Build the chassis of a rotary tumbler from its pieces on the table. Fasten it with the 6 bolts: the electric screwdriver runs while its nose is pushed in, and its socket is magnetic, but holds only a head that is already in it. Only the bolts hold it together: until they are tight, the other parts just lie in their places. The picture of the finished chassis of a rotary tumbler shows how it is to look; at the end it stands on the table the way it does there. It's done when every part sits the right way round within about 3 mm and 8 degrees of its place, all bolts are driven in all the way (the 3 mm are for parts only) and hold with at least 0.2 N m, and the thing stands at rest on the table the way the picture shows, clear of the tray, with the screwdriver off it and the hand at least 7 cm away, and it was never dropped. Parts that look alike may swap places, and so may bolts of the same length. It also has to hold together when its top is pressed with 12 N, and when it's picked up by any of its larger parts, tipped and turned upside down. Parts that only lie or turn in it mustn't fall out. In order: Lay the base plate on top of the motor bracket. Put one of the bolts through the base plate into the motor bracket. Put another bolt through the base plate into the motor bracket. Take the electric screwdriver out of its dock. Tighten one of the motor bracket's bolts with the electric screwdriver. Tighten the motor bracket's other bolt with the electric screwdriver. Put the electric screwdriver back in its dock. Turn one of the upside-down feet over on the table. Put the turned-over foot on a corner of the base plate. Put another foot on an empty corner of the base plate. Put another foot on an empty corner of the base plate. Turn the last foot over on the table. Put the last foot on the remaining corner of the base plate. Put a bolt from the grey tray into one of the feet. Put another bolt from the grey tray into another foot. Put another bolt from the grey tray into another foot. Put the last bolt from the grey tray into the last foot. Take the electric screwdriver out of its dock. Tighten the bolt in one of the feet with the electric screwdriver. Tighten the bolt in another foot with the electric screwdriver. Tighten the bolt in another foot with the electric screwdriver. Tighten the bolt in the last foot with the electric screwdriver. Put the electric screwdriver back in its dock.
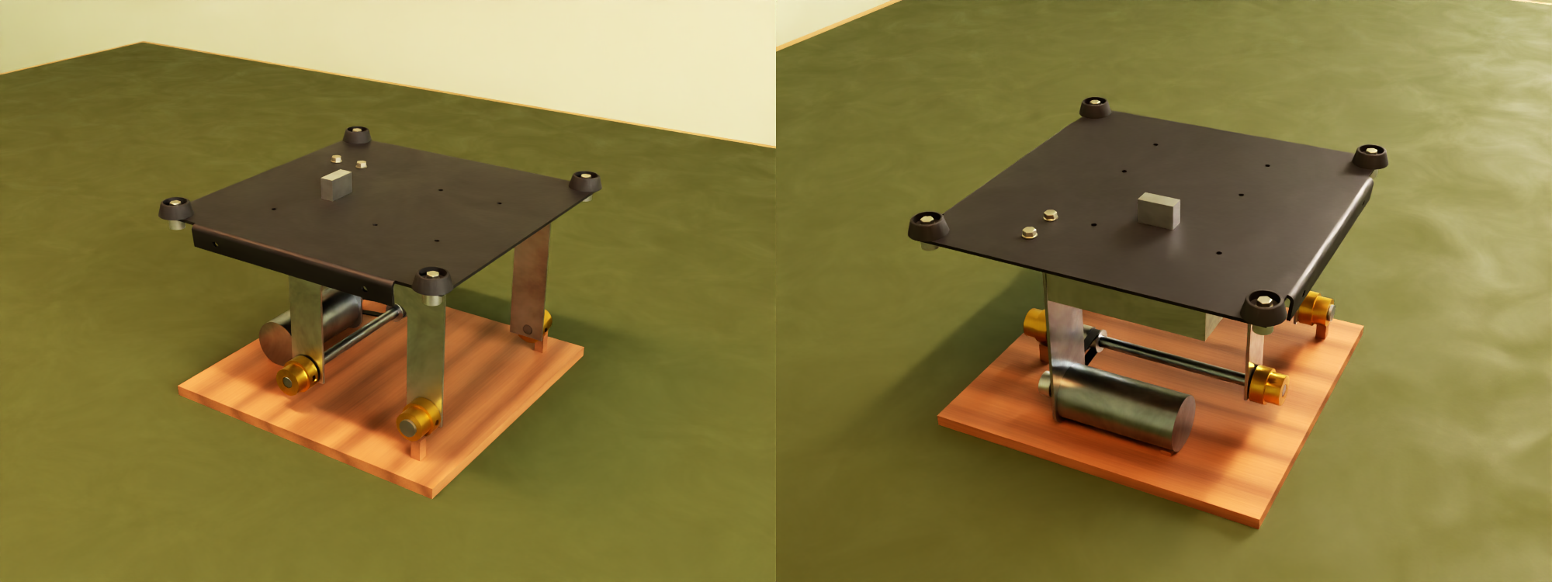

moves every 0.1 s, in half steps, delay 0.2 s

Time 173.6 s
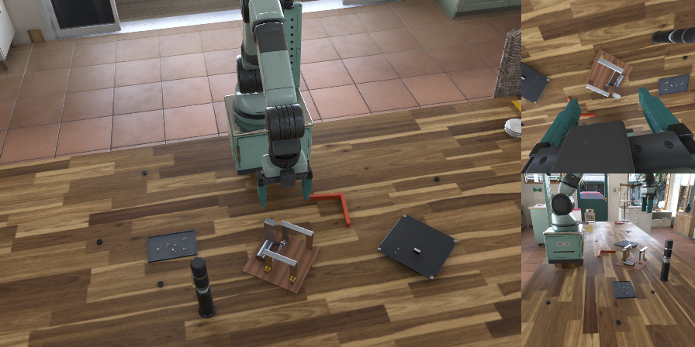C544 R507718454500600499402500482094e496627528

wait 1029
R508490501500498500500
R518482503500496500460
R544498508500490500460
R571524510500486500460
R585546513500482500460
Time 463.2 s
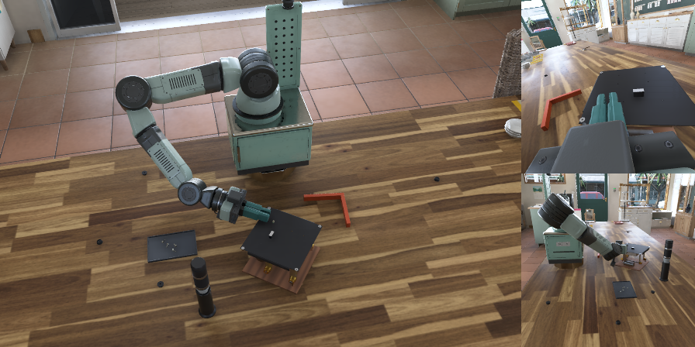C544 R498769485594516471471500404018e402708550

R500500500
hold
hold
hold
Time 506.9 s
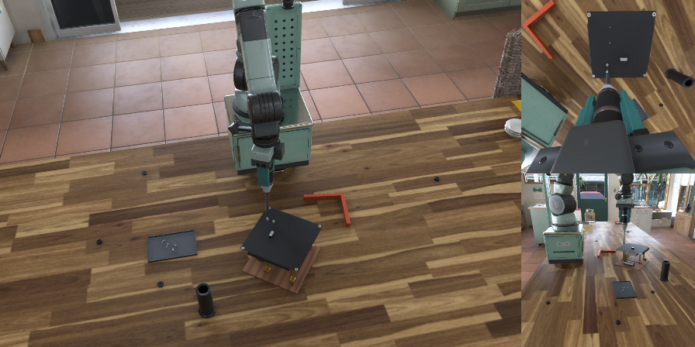C544 R497731486500600500471500404037e486619546

R500518504500498498500
R498518502
R498514500
R500512502
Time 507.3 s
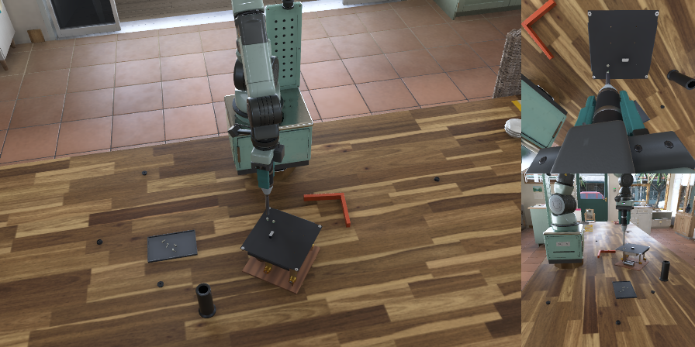C544 R496735486501600500472500404037e485619544

R500510502
R500506500
R500504500
R500504500
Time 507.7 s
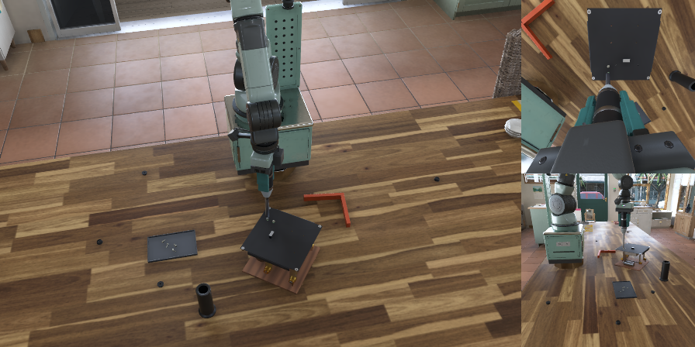C544 R496737486501600500472500404037e485620542

R500504500
R500502500
R500502500
R500502500
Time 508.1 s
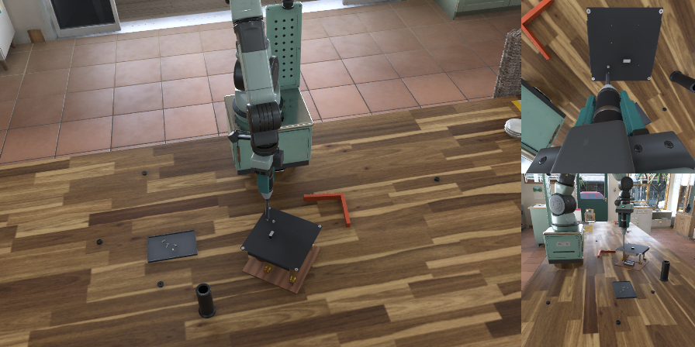C544 R496739486501600500472500404037e485620542

hold
hold
hold
hold
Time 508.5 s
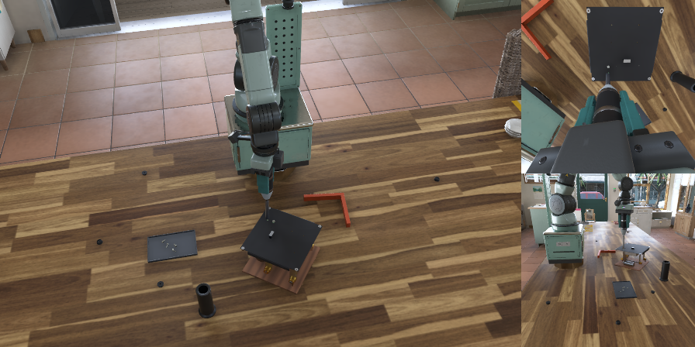C544 R496739486501600500472500404037e485621541

hold
hold
hold
hold
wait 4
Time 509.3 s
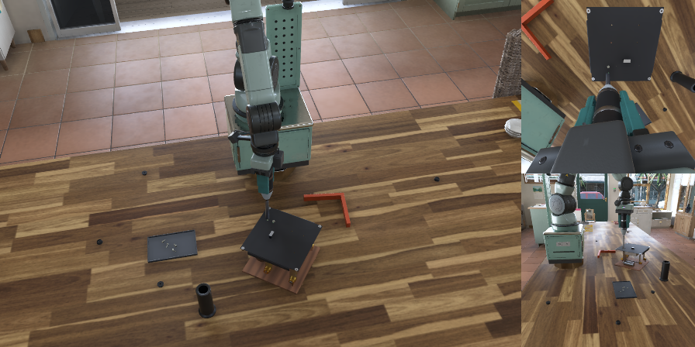C544 R496739486501600500472500404037e484621541

hold
hold
hold
hold
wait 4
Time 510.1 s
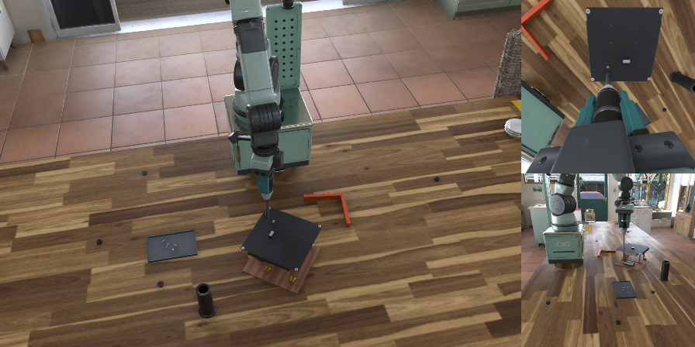C544 R496739486501600499472499404037e485621541

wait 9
R500500500502506500500
R500500500502518500500
R500500500502528500500
R500500500502530500500
R500500500500530500500
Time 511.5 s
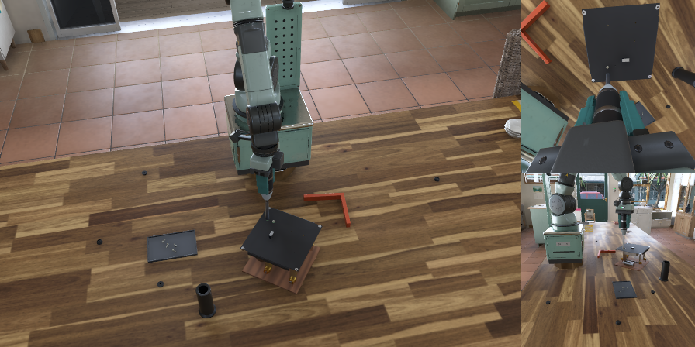C544 R496739486501600500460500408037e485621541

R500500498500532500500
R500500498500532500500
R502500498500532500500
R502498500500532500500
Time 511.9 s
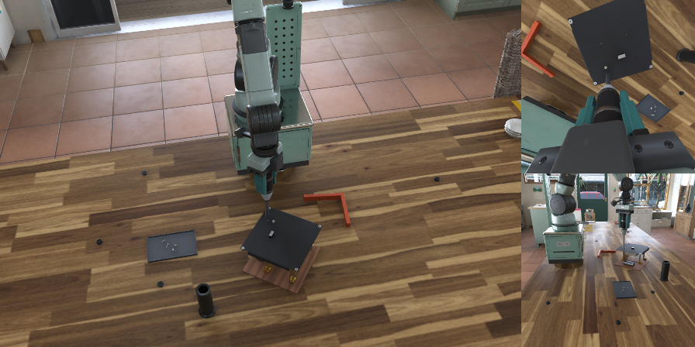C544 R496739486501600500439500420037e486621541

R504500500500532500500
R502500502500532500500
R502498502500532500500
R500500502500532498500
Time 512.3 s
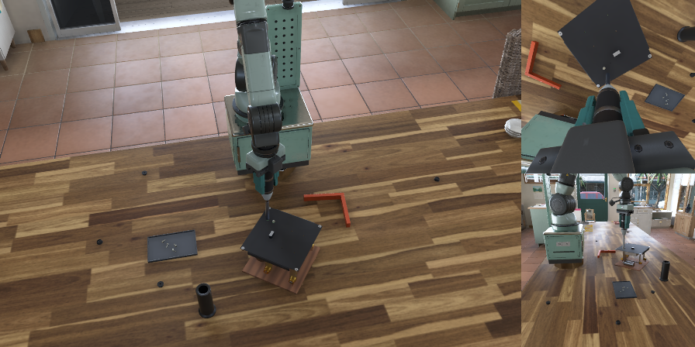C544 R497739486500600500422500438037e488621541

R498500502500530498500
R498500500500530500500
R500500500502532500500
R500500498502532500500
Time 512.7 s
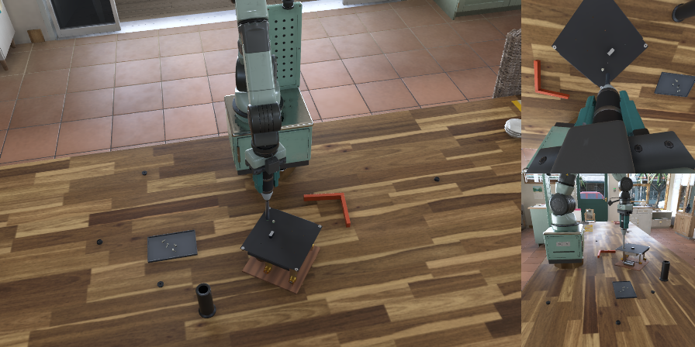C544 R496739486500600499409500458037e489620541

R500500500500530500500
R500500500500532500500
R500498500500532500500
R500498500500526500500
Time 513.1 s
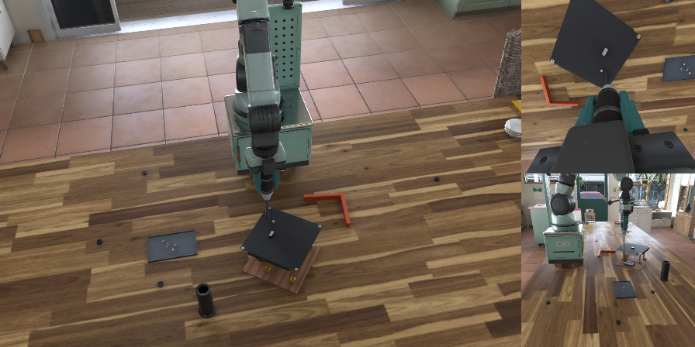C544 R496739486500600500402500481037e490620541

R500498500500514500500
R500498500500504500500
hold
hold
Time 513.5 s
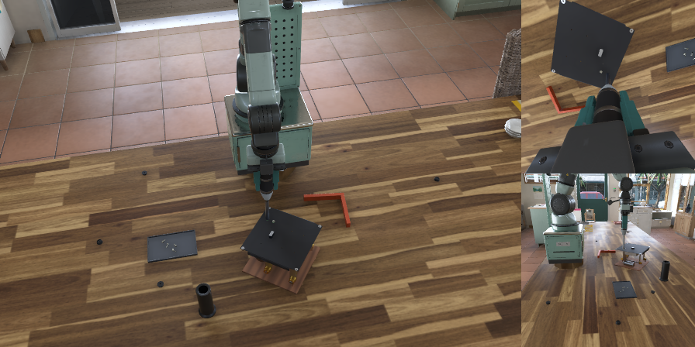C544 R496739486500600500400500494037e490620541

hold
hold
hold
hold
R500500500
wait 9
Re510500499
hold
hold
hold
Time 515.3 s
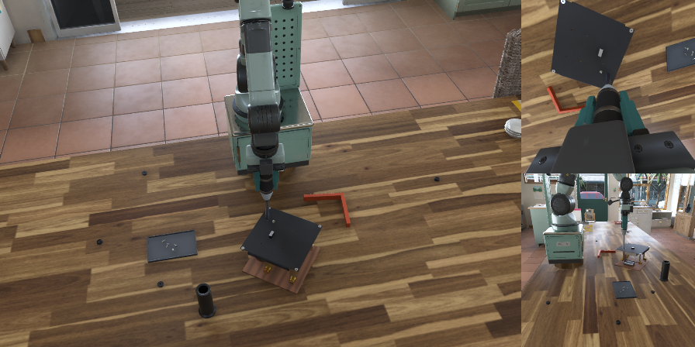C544 R496739486500600500400500494037e491620541

R500504500
R500508500
hold
R500506500
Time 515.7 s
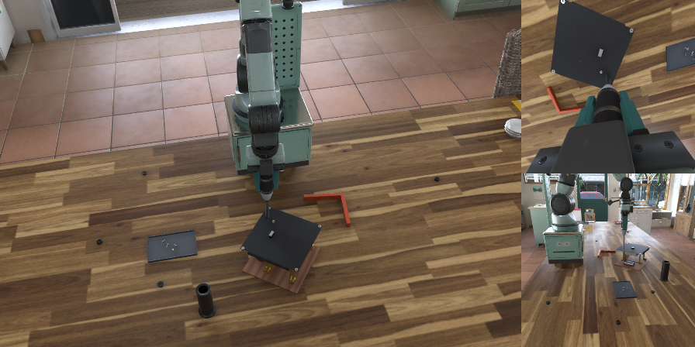C544 R496740486500600500400500494037e491621541

R500506500
R500508500
hold
hold
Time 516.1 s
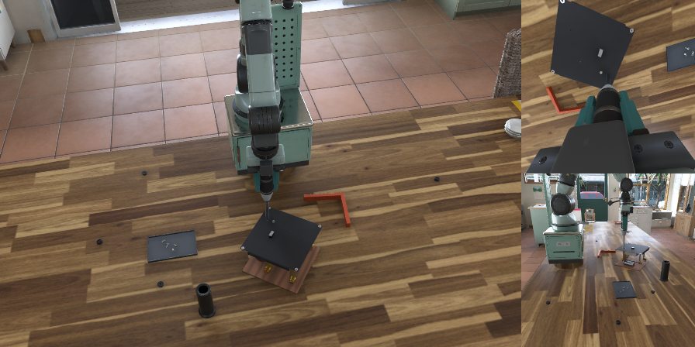C544 R496740486500600500400500494037e491621540

R500508500
hold
R500508500
hold
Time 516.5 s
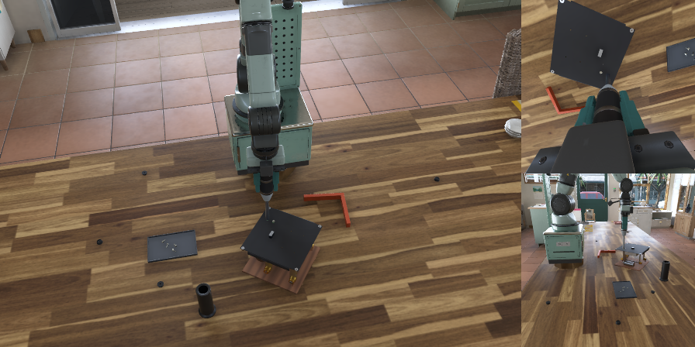C544 R496741486500600500400500494037e491621540

hold
hold
hold
hold
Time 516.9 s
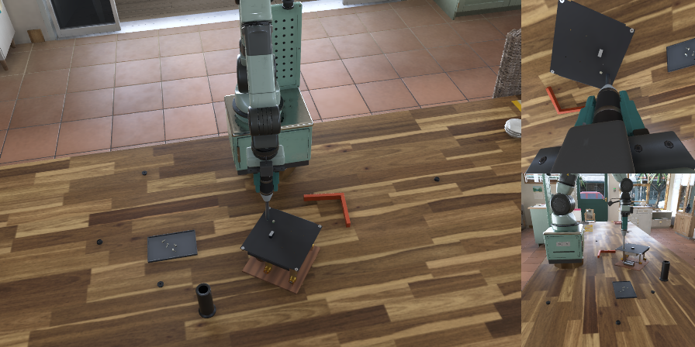C544 R496741486500600500400500494037e491621540

hold
hold
hold
hold
